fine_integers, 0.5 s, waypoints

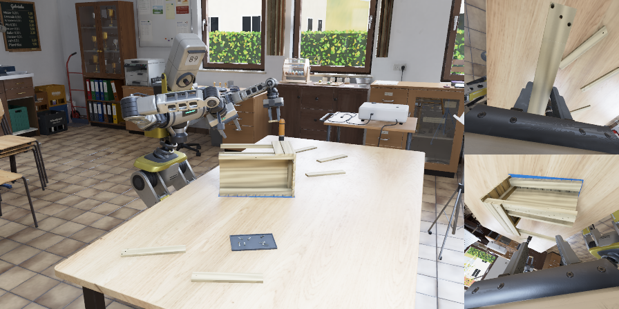R 449 -176 291, 0 67 -75, -72 -52 -46, 55. L 301 558 190, 19 -14 -97, 97 20 16, 35. Base. Camera 1252 -1495 662, -50 82 -29, 86 52 0
44929,-17598,29145,-22518,9602,3677,5512,30117,55772,19035,18531,22320,213,3517,0,0,0

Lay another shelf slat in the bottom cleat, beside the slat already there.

46562,-12229,29635,-17978,5802,4319,5812,32538,45314,31282,19648,17296,-75,2517,-19,-2,1
